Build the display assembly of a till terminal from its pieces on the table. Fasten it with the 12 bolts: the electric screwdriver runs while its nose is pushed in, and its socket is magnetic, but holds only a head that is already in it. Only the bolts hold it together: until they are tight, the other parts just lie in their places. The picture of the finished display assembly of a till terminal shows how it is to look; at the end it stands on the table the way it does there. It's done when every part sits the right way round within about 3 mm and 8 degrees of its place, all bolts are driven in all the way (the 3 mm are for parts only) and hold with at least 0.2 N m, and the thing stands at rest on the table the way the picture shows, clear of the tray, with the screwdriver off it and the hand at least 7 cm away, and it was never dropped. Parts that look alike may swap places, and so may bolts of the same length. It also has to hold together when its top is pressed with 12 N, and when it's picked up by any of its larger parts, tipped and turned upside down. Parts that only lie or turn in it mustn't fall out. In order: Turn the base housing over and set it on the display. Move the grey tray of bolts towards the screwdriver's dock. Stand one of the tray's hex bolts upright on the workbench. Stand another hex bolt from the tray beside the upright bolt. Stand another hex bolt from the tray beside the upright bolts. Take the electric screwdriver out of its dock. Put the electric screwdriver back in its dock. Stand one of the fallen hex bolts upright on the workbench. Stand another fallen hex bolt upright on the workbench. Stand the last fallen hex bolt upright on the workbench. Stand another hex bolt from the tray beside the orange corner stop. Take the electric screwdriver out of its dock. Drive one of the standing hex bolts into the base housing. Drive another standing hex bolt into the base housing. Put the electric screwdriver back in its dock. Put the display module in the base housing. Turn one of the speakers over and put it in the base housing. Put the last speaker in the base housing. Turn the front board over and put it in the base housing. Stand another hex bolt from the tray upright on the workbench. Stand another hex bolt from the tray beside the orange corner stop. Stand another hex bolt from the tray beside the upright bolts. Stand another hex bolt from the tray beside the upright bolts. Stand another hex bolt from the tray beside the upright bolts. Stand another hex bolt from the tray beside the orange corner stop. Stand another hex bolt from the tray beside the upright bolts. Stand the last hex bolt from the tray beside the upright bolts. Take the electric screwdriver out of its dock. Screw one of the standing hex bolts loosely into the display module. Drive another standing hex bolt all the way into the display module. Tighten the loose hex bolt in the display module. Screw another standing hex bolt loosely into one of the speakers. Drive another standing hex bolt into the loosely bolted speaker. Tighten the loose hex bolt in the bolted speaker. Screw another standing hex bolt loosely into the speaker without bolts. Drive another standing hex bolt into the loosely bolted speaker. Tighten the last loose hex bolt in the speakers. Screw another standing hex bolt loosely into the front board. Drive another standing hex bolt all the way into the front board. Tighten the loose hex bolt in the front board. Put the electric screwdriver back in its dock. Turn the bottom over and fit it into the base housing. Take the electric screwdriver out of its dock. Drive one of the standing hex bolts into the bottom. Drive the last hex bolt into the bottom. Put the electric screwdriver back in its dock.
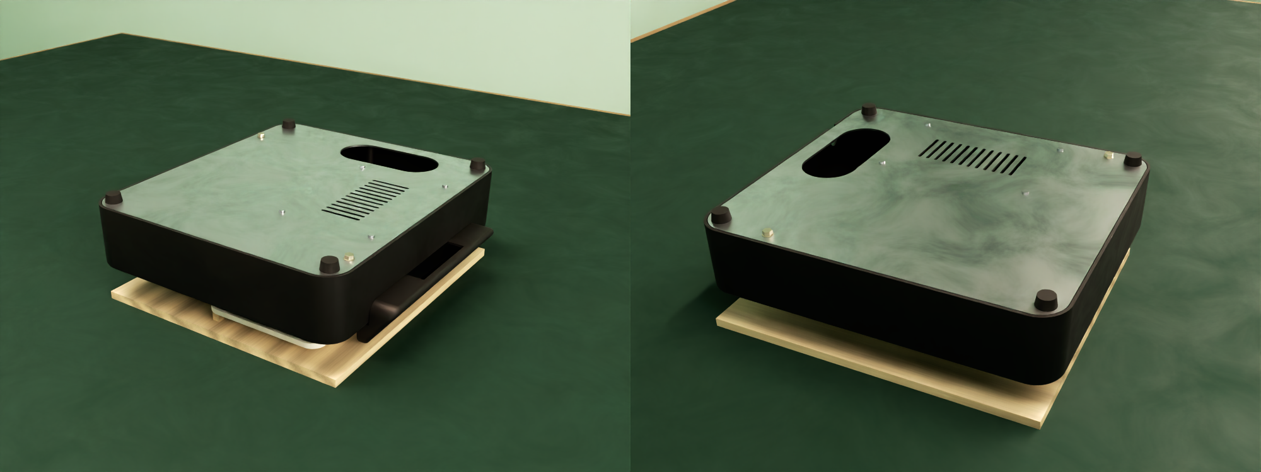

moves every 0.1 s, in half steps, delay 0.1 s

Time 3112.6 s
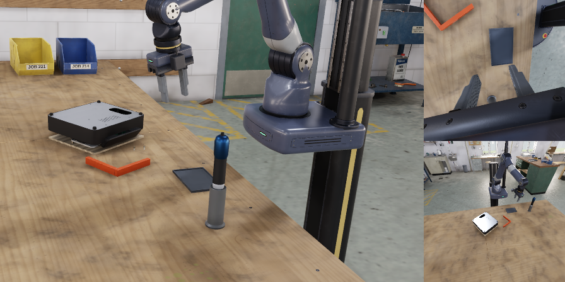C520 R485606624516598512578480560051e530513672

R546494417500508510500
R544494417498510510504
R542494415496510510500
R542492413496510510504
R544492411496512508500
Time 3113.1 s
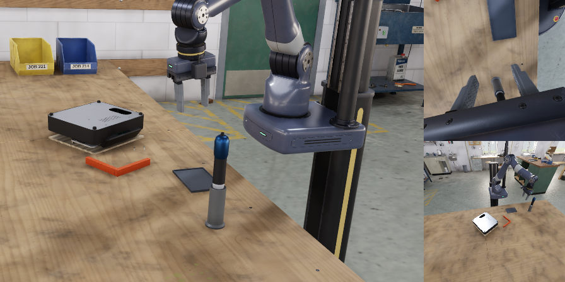C520 R497605600508599510584488552062e536516661

R544492413494512508504
R546494415492514508500
R544494421490514508503
R540494429490512508500
R533496441492510506500
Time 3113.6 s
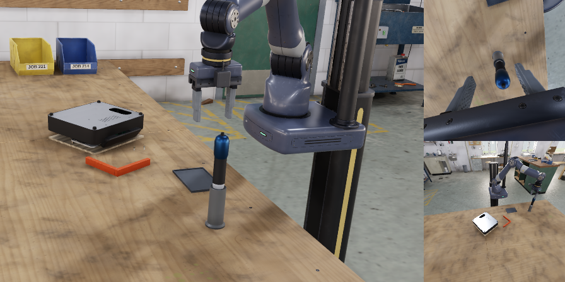C520 R509604576501600503591498542070e542522650

R523500461494508502500
R512502480
R504500494
hold
R502498502
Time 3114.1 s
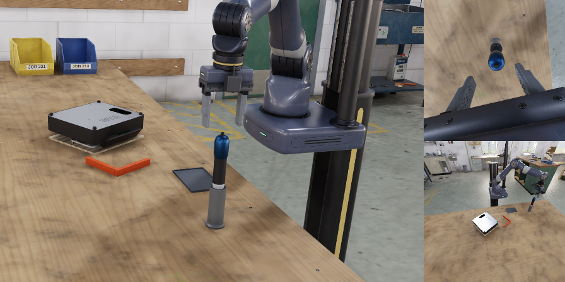C520 R514604568499600500593501538070e544525645

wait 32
R500502504500500502497
R502508504
R504518506500500500492
R504530508
R504540508498500500496
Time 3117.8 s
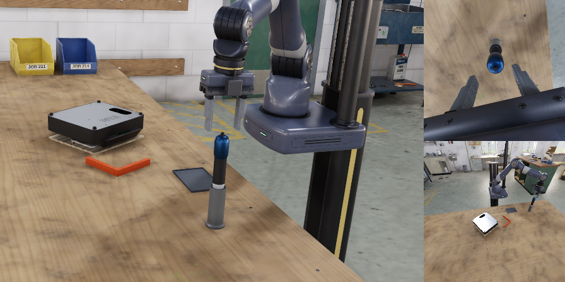C520 R514607569499600500593501538060e544525645

R506546504
R504550504
R502554504
R500550502
R500544502
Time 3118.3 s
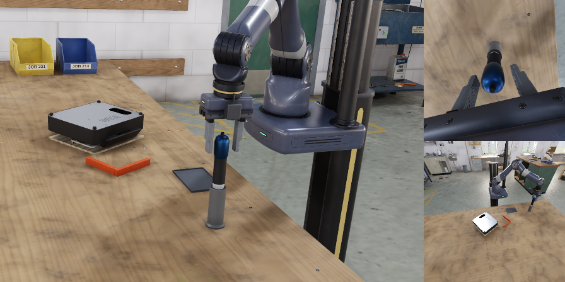C520 R515621570499600499593501538056e543527643

R500532504
R500522504
R502512504
R502504502
hold
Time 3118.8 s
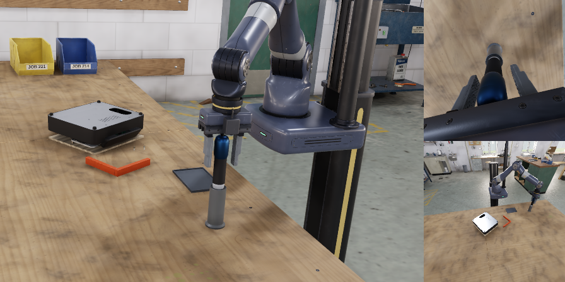C520 R515629570499600499593501538056e542530640

R500498502
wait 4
R502498502500500500460
R500498502500500500460
R500498502500500500460
R500498502500500500460
R502498502500500500465
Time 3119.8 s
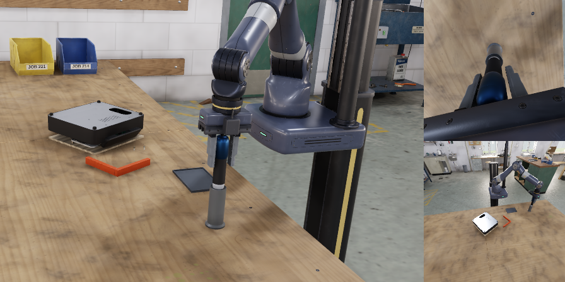C520 R515629570499600499593501538039e542530640

hold
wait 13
R500492502
R498482502
R498466502
R498452502
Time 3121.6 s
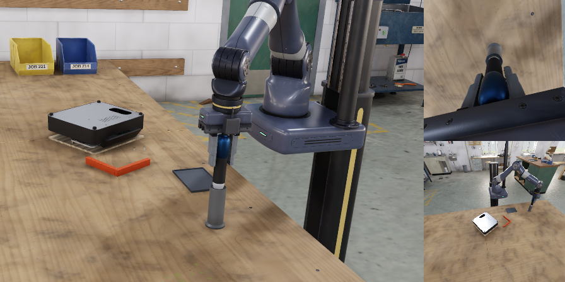C520 R515627570499600500593501538035e542530641

R500438502
R502432502
R502430502
R500432502
R498440504
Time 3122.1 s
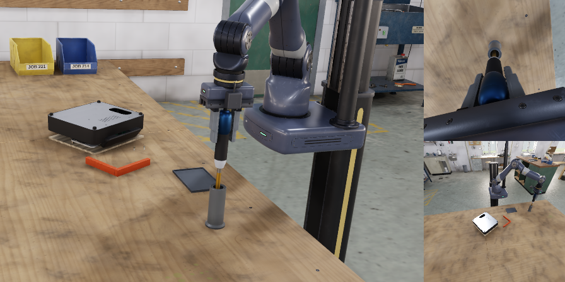C520 R515612570499600499593501538035e544525645

R498448504
R500460502
R502474502
R502486502
hold
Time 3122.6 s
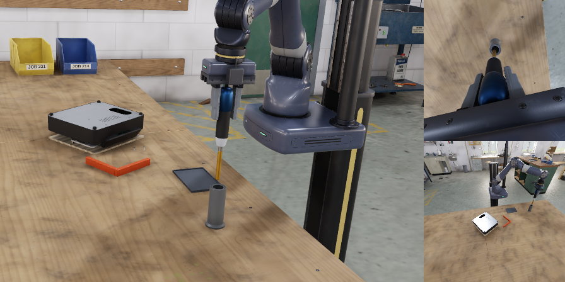C520 R514600570499600499593501538035e545523647

hold
hold
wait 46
R500496506500502500500
R496498516500506500500
R485498532500514500500
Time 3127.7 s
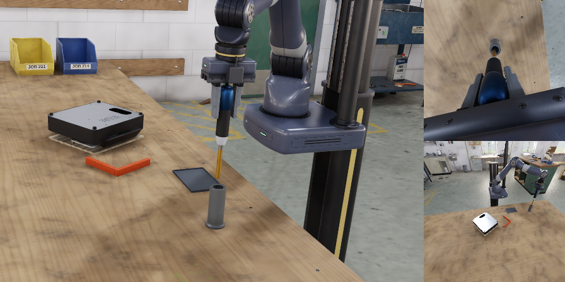C520 R514600570499600500593501536035e545522647

R473502551500524500500
R462506569500532500500
R456510581500538500500
R452512587500542500500
R448516591500544500500
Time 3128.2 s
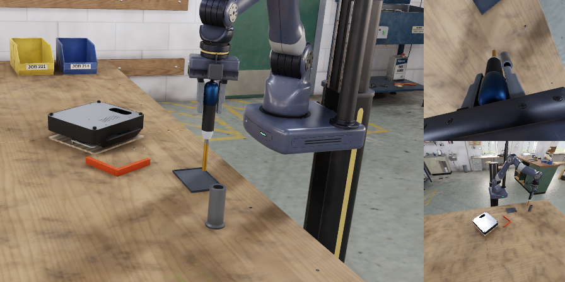C520 R505602587499600500600501509035e543516657

R444516593500544500500
R446514593500544500500
R450514595500544500500
R454514593500542500500
R452514593502542500500
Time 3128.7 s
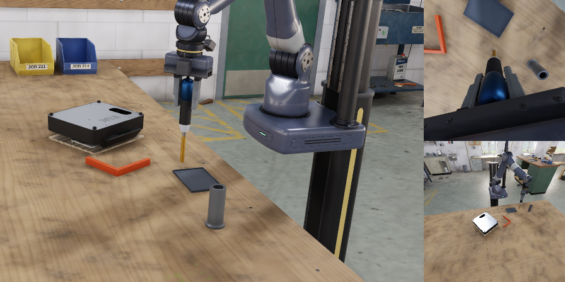C520 R492607610499600499596501471035e539510669

R450514591502544502500
R450514587500544502500
R448510585500544500500
R448510583500542500500
R444512585500542500500
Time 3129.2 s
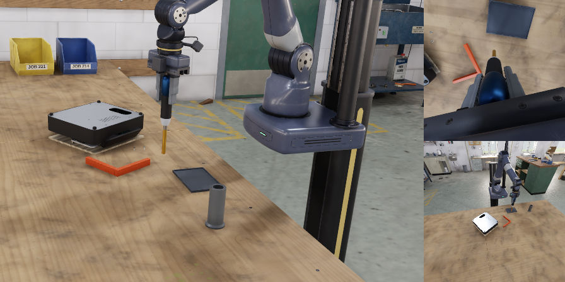C520 R476612636499600500573501431035e534509679

R444512587500542500500
R446512589500544502500
R450514589500544502500
R450514591502542500500
R450512593502544500500
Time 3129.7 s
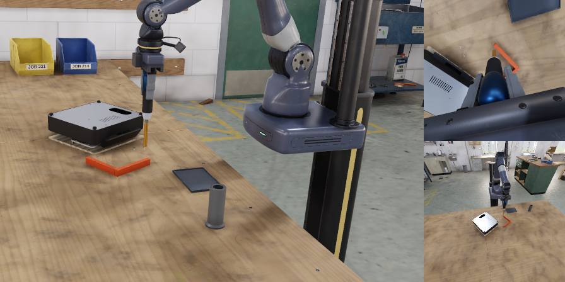C520 R461616660499600500539500408035e527510687

R452512589500544500500
R456514581500540502500
R464520569500532502500
R475522551500522500500
R485518530500514500500
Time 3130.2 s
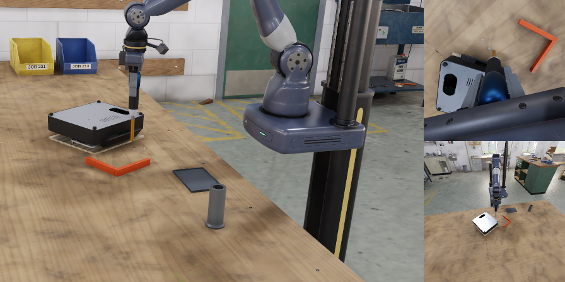C520 R449622682499600500503500400035e518513695

R494512512
hold
hold
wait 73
R504498500
R510500500
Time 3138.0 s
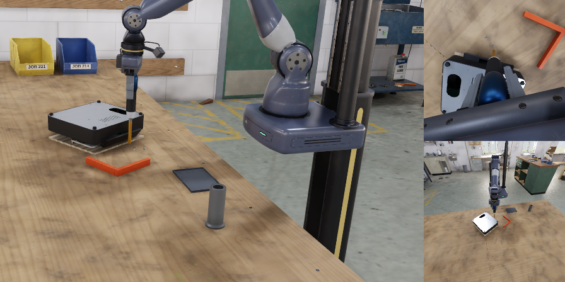C520 R448624684499600500499500400035e515515696

R518502500500498500500
R520502500
R516502500500498500500
R510502500500496500500
R504502500
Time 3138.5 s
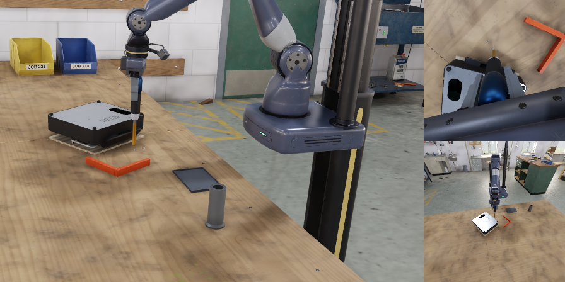C520 R451626684499600501500501400035e517514696

R502500500
hold
R504498502
hold
R502498502
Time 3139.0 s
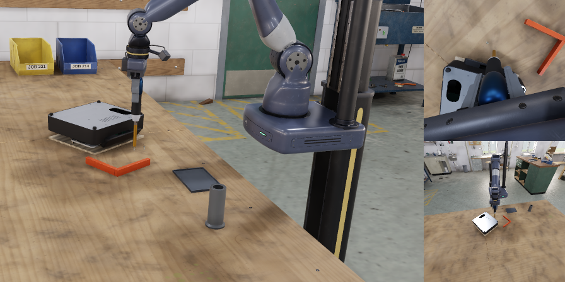C520 R452626684499600501502501400035e517514696

hold
hold
hold
hold
hold
hold
hold
hold
hold
hold
hold
hold
hold
hold
hold
hold
hold
hold
hold
hold
hold
hold
hold
hold
hold
hold
hold
hold
R500498500
hold
hold
R502496502
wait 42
R500496500
hold
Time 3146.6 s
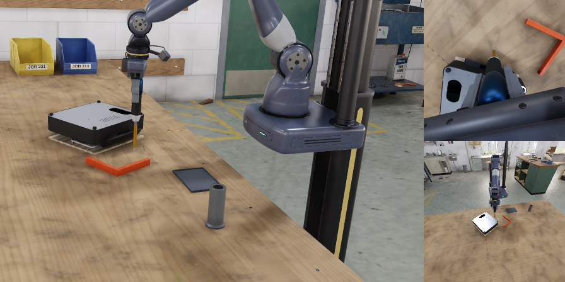C520 R452627684499600501502501400035e516514696

hold
hold
R502496502
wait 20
R502500500
R502502500
hold
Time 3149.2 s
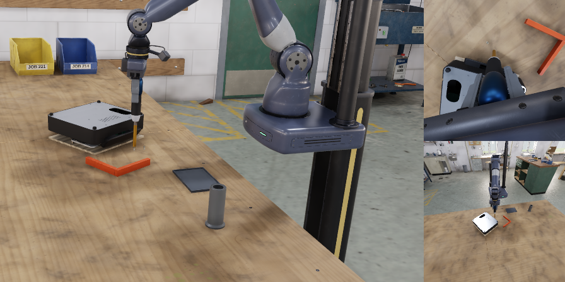C520 R452627684499600501502501400035e516514696

hold
hold
hold
hold
hold
R502498502
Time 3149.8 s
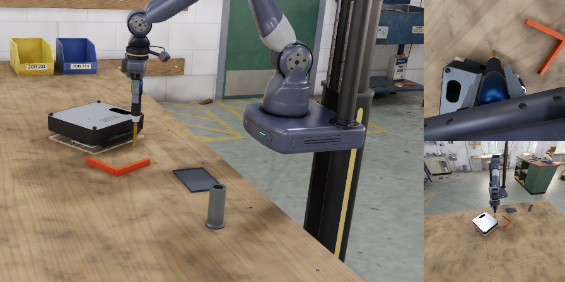C520 R452627684499600501502501400035e516514696

hold
hold
hold
hold
hold
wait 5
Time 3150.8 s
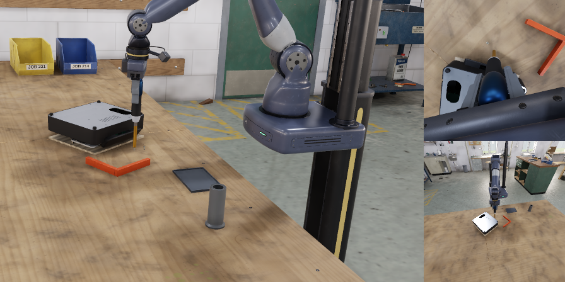C520 R452627684499600501502501400035e516514696

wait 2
R500498500
R500500500
R502500500
hold
R502494500
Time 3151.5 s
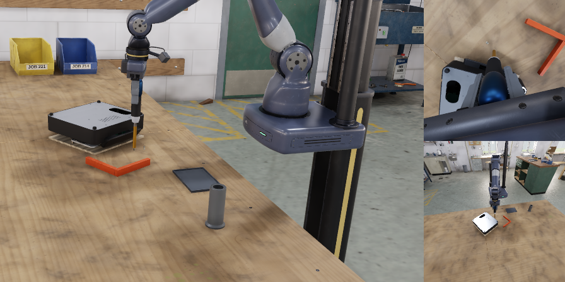C520 R451628684499600501502501400035e516515696

R502488500
R500472500
R502448500
R504432500
R502428500
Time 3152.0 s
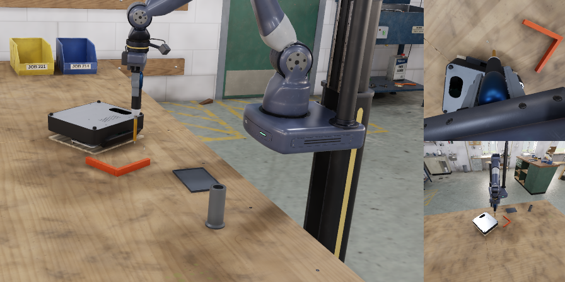C520 R452620684499600501502501400035e519513696

R502442500
R502470500
hold
hold
hold
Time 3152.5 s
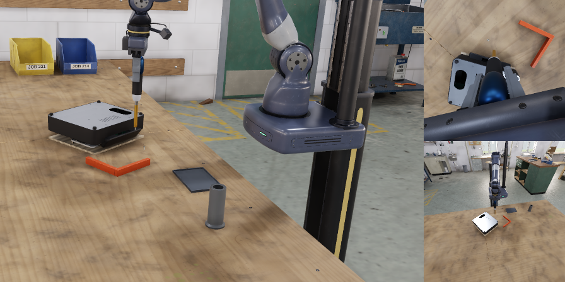C520 R452611683499600501502501400035e524509697

hold
hold
hold
hold
hold
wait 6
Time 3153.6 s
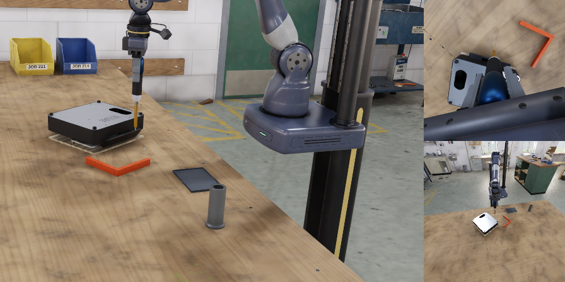C520 R452611684499600501502501400035e524509697

hold
hold
hold
hold
hold
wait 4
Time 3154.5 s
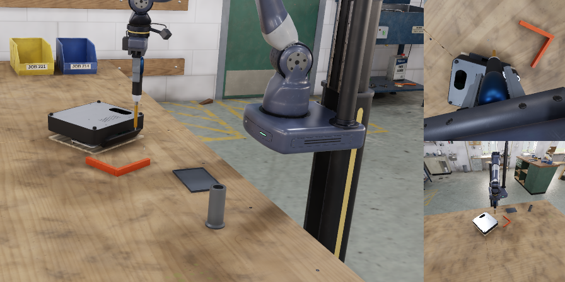C520 R452611684499600501502501400035e524509697

hold
hold
hold
hold
hold
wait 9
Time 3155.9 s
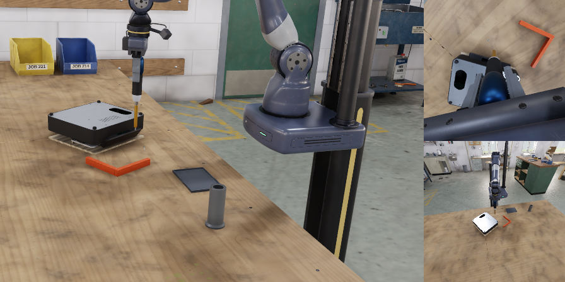C520 R452611684499600501502501400035e524509697

hold
hold
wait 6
R498496500
R490492498
R476488493
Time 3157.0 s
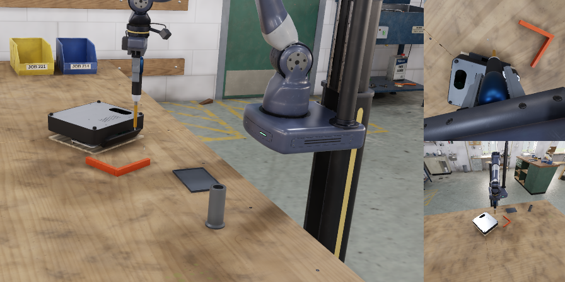C520 R451610683499600501502501400035e524510697

R458484489
R442480481
R431478472
R429478470
R435480476
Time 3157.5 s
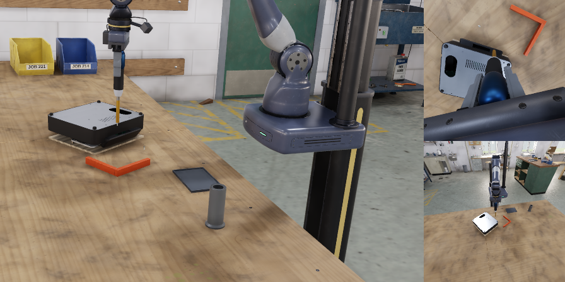C520 R437606678499600501502501400035e515515694

R446484483
R462490489
R480494494498500502500
R492494498
hold
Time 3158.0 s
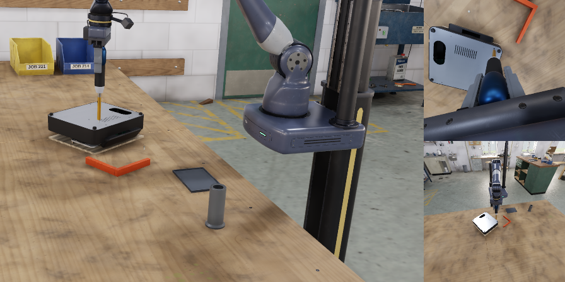C520 R425604674499600500502500400035e506523692

hold
hold
hold
hold
hold
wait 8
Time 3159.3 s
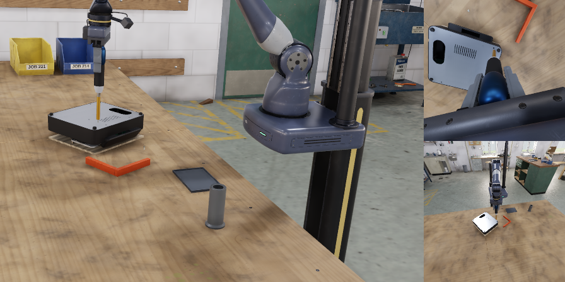C520 R425604674499600500502500400035e506523692

hold
hold
hold
hold
hold
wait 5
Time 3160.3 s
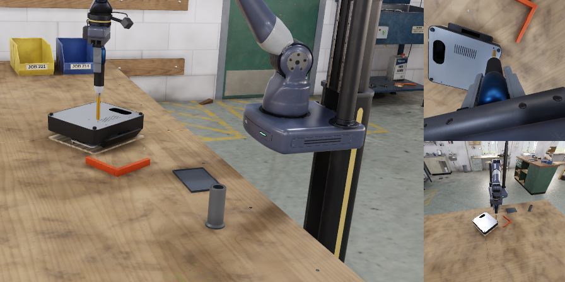C520 R425604674499600500502500400035e506523692

hold
hold
hold
hold
hold
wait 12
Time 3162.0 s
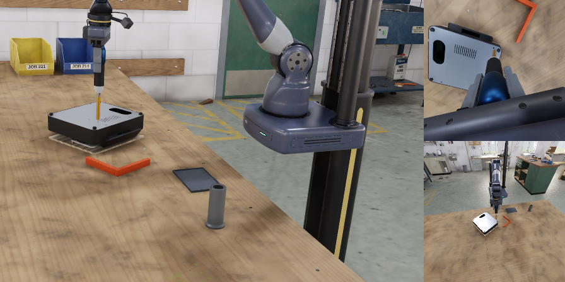C520 R425604674499600500502500400035e506523692

hold
hold
hold
hold
hold
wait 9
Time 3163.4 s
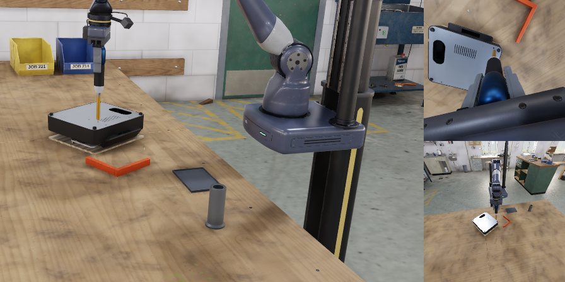C520 R425604674499600500502500400035e506523692

hold
hold
hold
hold
hold
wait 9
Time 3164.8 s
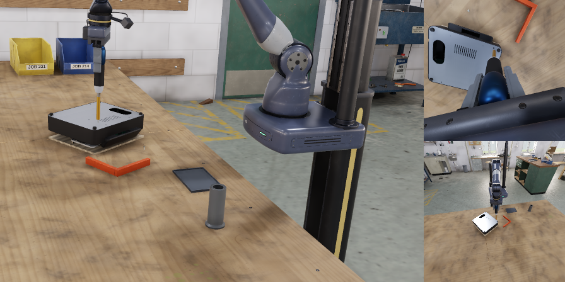C520 R425604674499600500502500400035e506523692

hold
hold
hold
hold
hold
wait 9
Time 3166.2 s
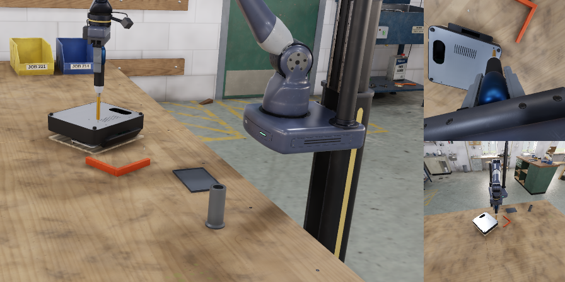C520 R425604674499600500502500400035e506523692

hold
hold
hold
hold
hold
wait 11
